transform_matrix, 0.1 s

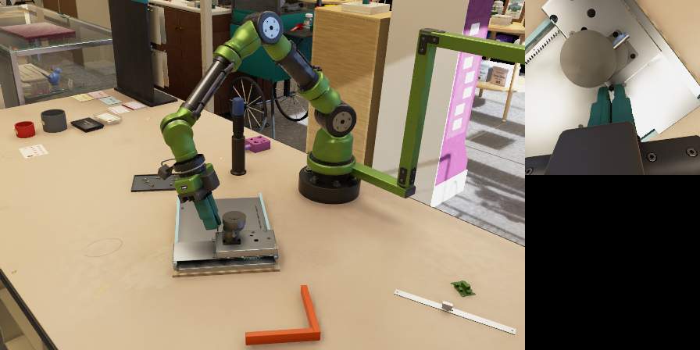R 416 21 65, -15 33 -93, 90 43 1, 6. Camera 991 820 658, -60 -67 -44, -75 66 2
matrix: -0.403 0.902 -0.153 0.416 0.839 0.431 0.331 0.021 0.364 0.005 -0.931 0.065; gripper: 0.006

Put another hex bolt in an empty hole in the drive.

matrix: -0.403 0.902 -0.152 0.414 0.840 0.431 0.330 0.022 0.363 0.005 -0.932 0.061; gripper: 0.000
